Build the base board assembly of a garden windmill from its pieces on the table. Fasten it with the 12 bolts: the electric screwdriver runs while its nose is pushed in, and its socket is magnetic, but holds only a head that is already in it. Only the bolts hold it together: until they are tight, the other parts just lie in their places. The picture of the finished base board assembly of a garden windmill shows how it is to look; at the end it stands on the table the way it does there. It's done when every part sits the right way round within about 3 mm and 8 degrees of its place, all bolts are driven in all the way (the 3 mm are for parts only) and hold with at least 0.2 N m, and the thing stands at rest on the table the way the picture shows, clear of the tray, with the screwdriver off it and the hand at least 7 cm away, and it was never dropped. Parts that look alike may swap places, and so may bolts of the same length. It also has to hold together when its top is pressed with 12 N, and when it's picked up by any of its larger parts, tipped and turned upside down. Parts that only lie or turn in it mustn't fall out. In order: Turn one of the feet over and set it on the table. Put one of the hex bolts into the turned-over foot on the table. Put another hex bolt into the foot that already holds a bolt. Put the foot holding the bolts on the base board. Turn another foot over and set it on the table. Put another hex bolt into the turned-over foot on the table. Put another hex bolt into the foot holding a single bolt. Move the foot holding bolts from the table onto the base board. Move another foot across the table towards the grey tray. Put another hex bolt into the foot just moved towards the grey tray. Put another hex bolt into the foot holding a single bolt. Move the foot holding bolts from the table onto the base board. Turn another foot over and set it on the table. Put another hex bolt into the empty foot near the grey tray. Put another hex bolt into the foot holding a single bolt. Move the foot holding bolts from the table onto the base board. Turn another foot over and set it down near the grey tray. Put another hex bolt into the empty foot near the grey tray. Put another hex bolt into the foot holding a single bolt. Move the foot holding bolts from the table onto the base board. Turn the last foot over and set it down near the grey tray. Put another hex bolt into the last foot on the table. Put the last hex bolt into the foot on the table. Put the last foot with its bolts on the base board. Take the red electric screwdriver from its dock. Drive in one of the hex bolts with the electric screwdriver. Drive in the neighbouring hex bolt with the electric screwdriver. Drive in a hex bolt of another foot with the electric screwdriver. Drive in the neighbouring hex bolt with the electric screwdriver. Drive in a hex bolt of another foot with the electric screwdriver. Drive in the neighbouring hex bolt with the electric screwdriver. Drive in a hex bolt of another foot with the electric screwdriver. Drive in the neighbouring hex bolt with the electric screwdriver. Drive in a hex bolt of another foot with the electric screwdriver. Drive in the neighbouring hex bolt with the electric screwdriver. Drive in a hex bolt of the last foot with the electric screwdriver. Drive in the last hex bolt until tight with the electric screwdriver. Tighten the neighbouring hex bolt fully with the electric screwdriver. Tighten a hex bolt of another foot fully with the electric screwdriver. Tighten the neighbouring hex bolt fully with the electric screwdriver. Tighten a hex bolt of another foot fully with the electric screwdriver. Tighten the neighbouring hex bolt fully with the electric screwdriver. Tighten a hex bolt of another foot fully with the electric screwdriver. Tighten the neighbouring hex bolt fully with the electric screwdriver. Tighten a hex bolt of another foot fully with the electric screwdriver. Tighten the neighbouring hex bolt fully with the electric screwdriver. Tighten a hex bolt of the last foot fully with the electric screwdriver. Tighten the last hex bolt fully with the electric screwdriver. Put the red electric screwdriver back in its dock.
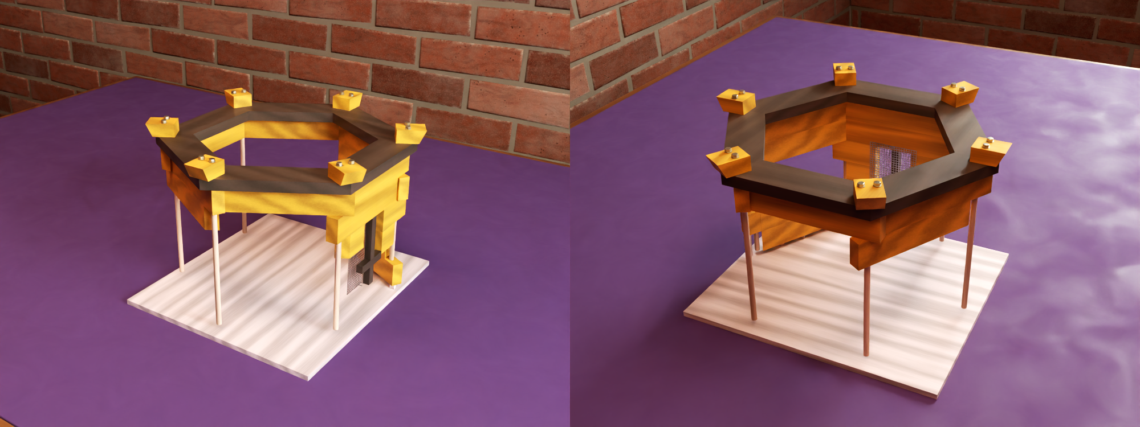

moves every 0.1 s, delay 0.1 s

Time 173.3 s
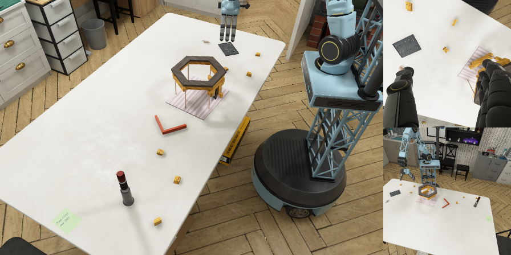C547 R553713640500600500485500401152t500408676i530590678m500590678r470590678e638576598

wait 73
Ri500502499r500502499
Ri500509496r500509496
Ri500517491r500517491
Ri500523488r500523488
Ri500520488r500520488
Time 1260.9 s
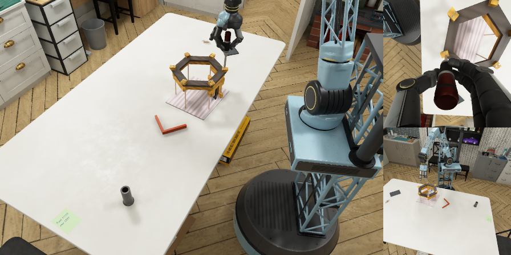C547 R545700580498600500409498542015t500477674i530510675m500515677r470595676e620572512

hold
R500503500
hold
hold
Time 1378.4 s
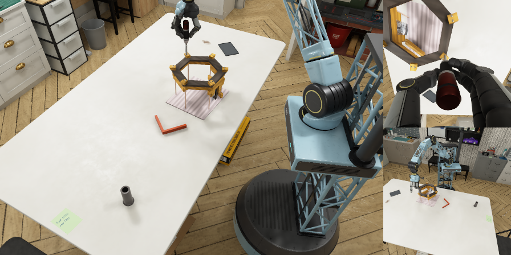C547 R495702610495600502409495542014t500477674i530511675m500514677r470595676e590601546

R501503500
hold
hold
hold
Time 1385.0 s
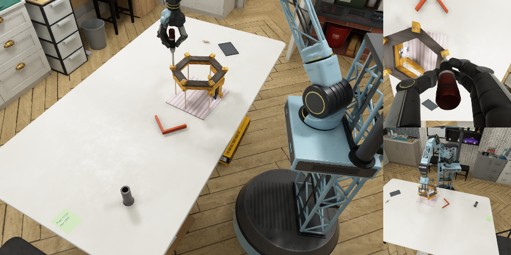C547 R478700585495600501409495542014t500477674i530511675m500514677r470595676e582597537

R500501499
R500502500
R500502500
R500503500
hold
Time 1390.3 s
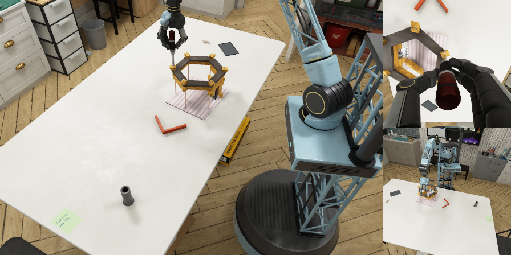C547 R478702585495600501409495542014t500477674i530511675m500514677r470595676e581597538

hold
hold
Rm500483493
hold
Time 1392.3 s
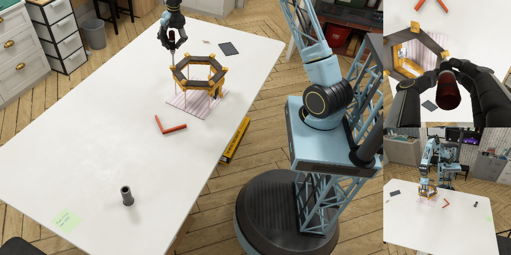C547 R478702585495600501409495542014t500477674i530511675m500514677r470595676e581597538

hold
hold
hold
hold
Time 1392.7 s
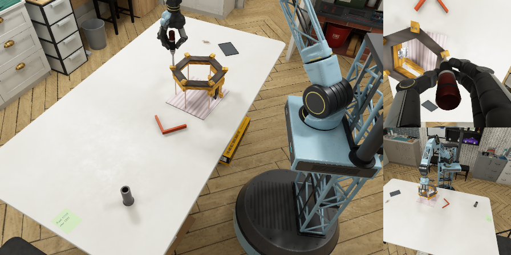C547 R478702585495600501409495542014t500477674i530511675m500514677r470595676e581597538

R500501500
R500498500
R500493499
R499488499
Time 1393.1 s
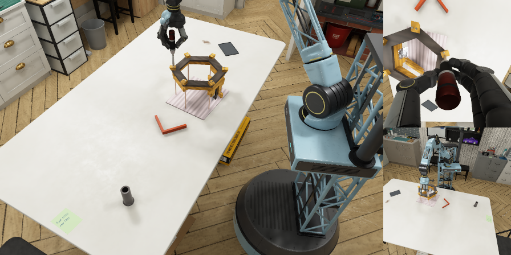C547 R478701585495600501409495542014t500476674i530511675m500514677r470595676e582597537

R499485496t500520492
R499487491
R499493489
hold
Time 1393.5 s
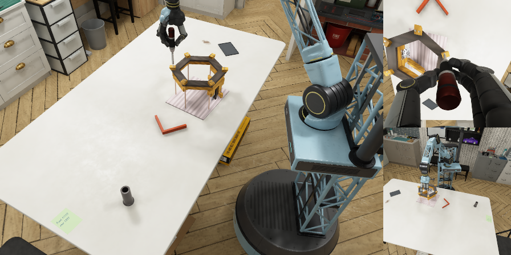C547 R478697583495600501409495542014t500477674i530511676m500514677r470595676e582595535

hold
R500500500499500500500
R500500500
hold
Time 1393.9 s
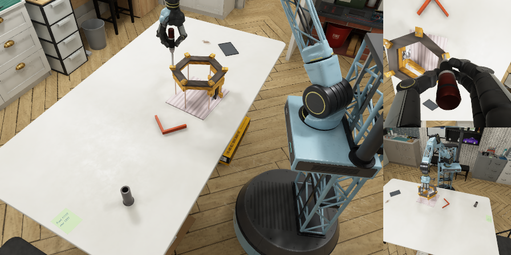C547 R477697582495600501409495542014t500477674i530511676m500514677r470595676e582595535

hold
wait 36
R500500500501500500500
R500502500
R500503499501500500500
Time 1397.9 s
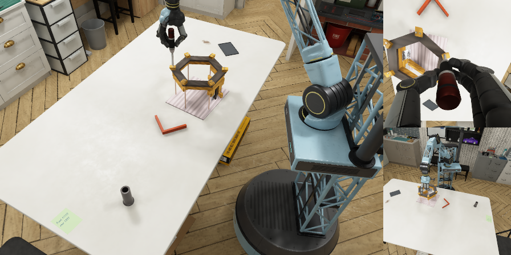C547 R477697582495600501409495542014t500477674i530511676m500514677r470595676e582595535

R500503500
R501502500
R501502500
R501502500
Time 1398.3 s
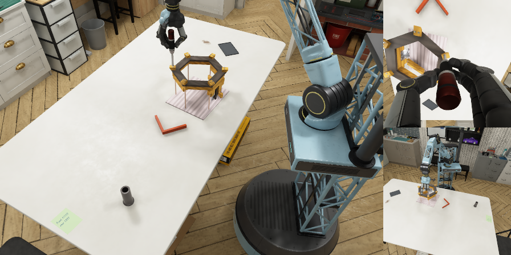C547 R477699582495600502409494542014t500477674i530511676m500514677r470595676e582595535

R500502499
R501502499
R501501500
R501502500
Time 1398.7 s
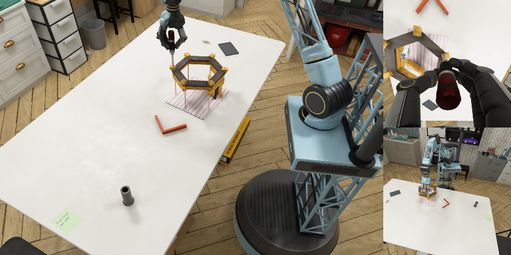C547 R477700582495600502409494542014t500477674i530511676m500514677r470595676e582595535

R500503500
R500503500
R500503500
R500504500
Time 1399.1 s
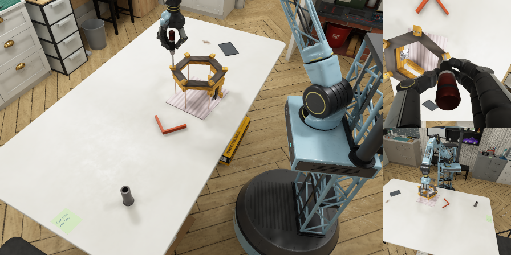C547 R478700582495600502409494542014t500477674i530511675m500514677r470595676e582595535

hold
R500504500
hold
R500504500
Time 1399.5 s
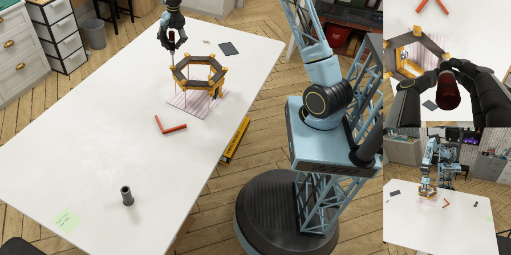C547 R478701582495600502409494542014t500477674i530511675m500514677r470595676e581595535

hold
R500503500
hold
R500503500
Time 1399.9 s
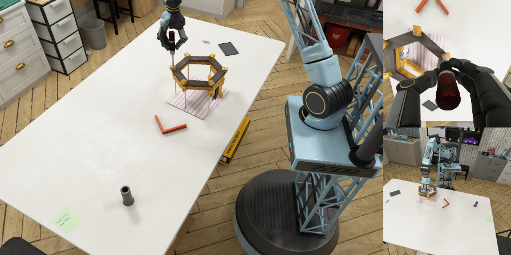C547 R478701582495600502409494542014t500477674i530511675m500514677r470595676e581595535

hold
hold
hold
R500503500
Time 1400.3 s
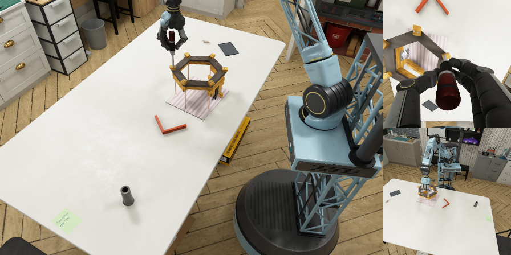C547 R478701582495600502409494542014t500477674i530511675m500514677r470595676e581595535

hold
hold
R500503500i500486493e501502503
R500504500
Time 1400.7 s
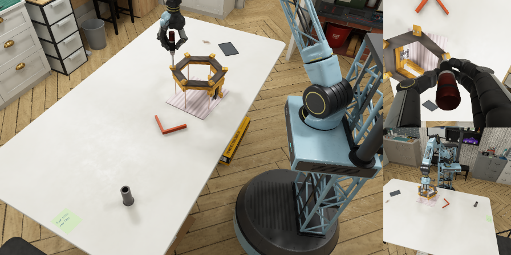C547 R478701582495600502409494542014t500477674i530511675m500514677r470595676e581595535

hold
hold
hold
hold
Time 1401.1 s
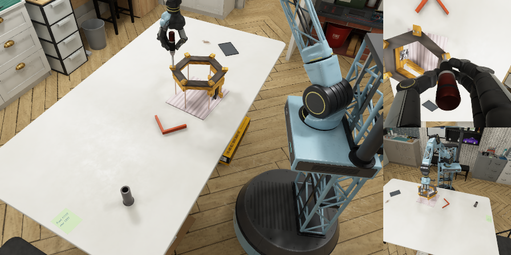C547 R478701582495600502409494542014t500477674i530511675m500514677r470595676e582596536

hold
hold
hold
R500503500
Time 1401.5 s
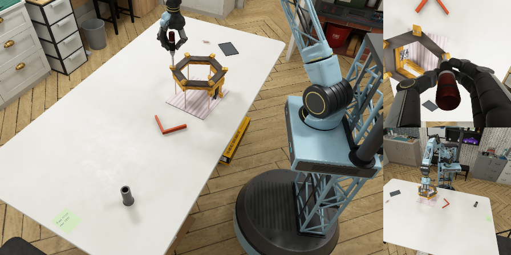C547 R478702582495600502409494542014t500477674i530511675m500514677r470595676e582596536

Ri500486494
R500504500t500519492m500482492
hold
hold
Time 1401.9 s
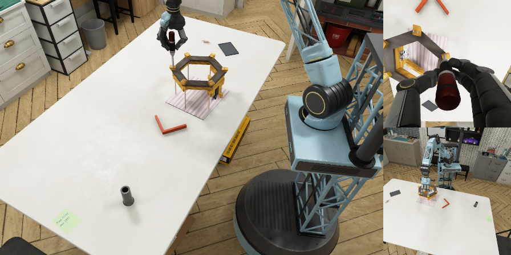C547 R478702582495600502409494541014t500477674i530511675m500514677r470595676e582596536

hold
hold
hold
R501504500
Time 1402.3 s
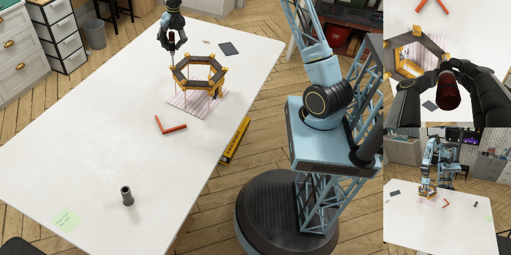C547 R478702582495600502409494542014t500477674i530512675m500514677r470595676e582596536

hold
hold
hold
R500504500
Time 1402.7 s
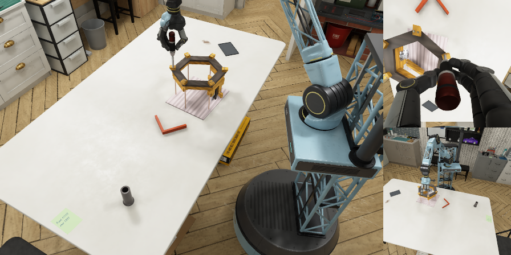C547 R478702582494600502409494542014t500477674i530512675m500514677r470595676e582596536

R500504499
hold
hold
hold
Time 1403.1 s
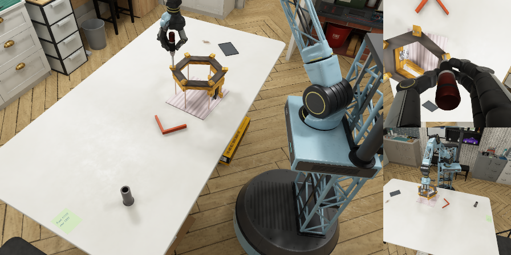C547 R478702582494600502409494542014t500477674i530512675m500514677r470595676e582596536

hold
hold
hold
hold
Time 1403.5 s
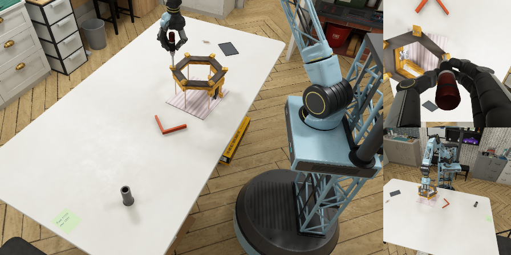C547 R478702582494600502409494542014t500477674i530512675m500514677r470595676e582596536

hold
hold
hold
hold
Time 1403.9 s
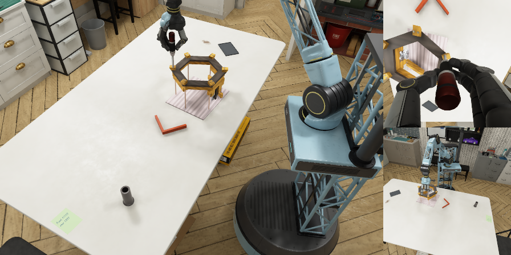C547 R478702582494600502409494542014t500477674i530512675m500514677r470595676e582596536

hold
hold
R500502500
R500497500
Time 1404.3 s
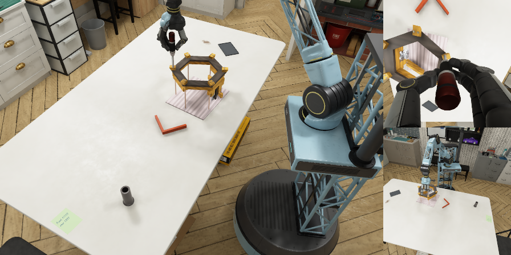C547 R478702582494600502409494542014t500477674i530512675m500514677r470595676e582596536

R500491498
R503484493
R508478484
R514481472
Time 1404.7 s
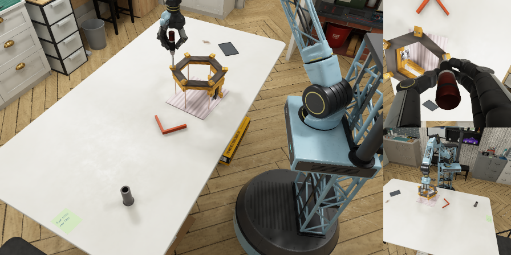C547 R478699581495600502409495542014t500477674i530512675m500514677r470595676e583594534

R518490463
R520496460e519479478
R521500461499500499500
R518503467
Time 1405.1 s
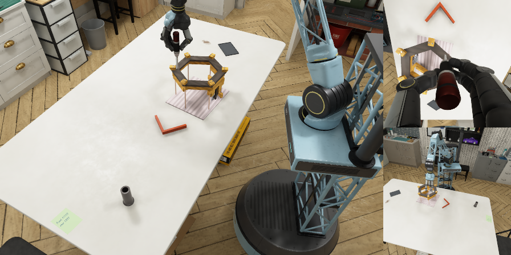C547 R485694567494600503409494542014t500477674i530512675m500514677r470595676e590585525

R513505474
R508506483
R505506490
hold
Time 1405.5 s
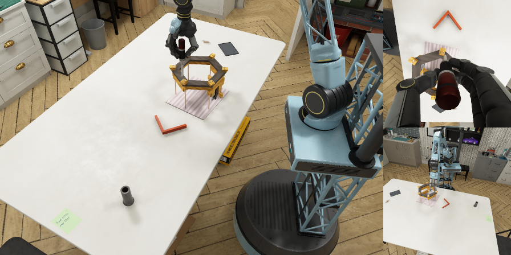C547 R491696555495600502409495542014t500477674i530512675m500514677r470595676e594580518

hold
hold
hold
hold
hold
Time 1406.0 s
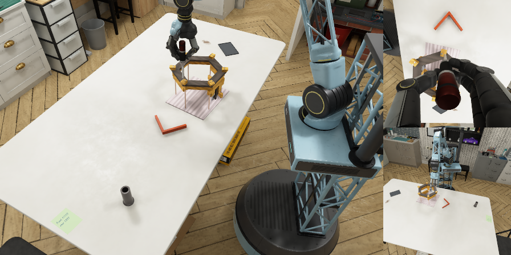C547 R491697554495600502409495542014t500477674i530512675m500514677r470595676e594580518

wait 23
R501500499
R501502500
R501503500
R500503500
R500502500
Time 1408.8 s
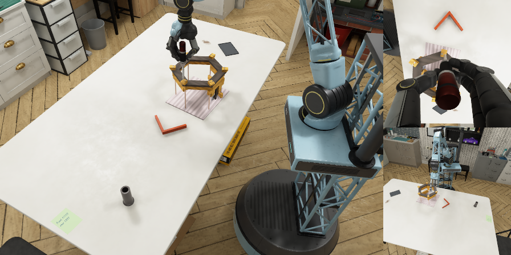C547 R491698554495600502409495542014t500477674i530512675m500514677r470595676e594580518

R500501500
R500501500
R500501500
R500501500
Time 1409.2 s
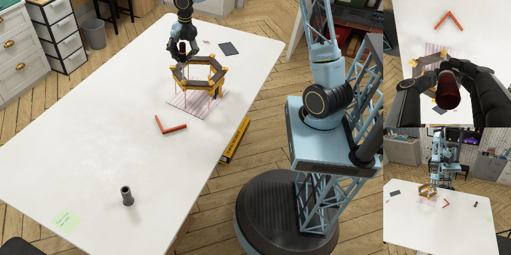C547 R491699554495600501409495542014t500477674i530512675m500514677r470595676e593581519

R500501500
R500502499
R500502499
R500503500
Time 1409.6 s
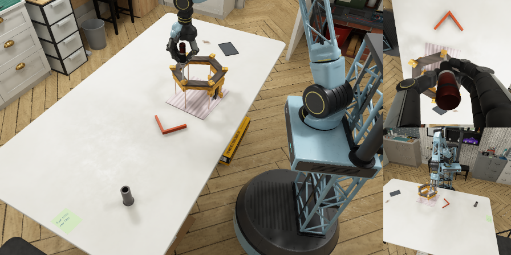C547 R491700554495600501409495542014t500477674i530512675m500514677r470595676e593581519

R500504500
hold
R500503499
hold
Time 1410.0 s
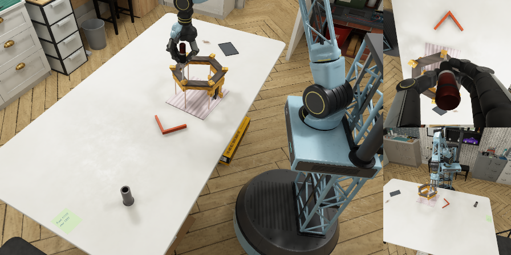C547 R491700554495600501409495542014t500477674i530512675m500514677r470595676e593581519

R500503500
hold
R500503500
hold
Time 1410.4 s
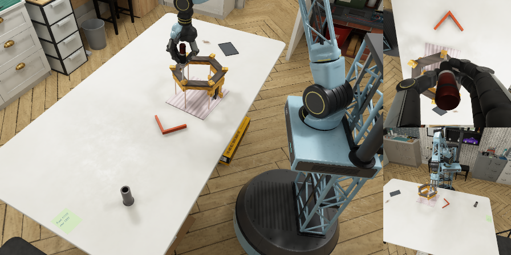C547 R491701554495600501409495542014t500477674i530512675m500514677r470595676e593581519

R500503500
hold
hold
R501503500
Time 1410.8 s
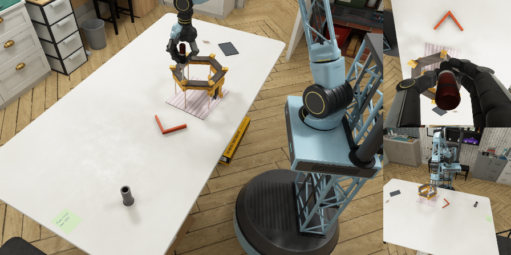C547 R491701554495600501409495542014t500477674i530512675m500514677r470595676e593581519

hold
R500503500
hold
hold
